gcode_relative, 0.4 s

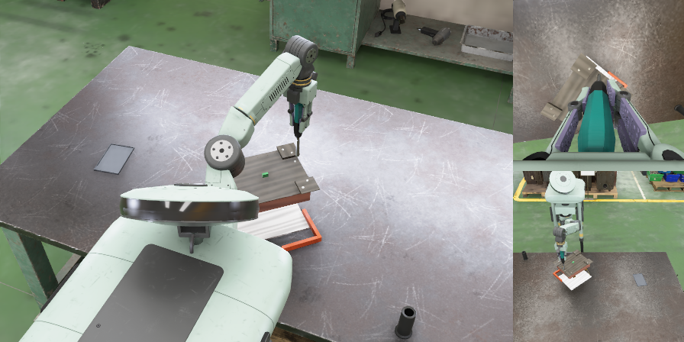R 845 28 342, 0 0 -100, -19 -98 0, 27. Base. Camera -468 -399 1448, 67 29 -69, 39 -92 -1

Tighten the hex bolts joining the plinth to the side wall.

G91 G1 X0.7 Y1.6 Z0.3 A-0.2 B0.0 C-45.2 S0.0
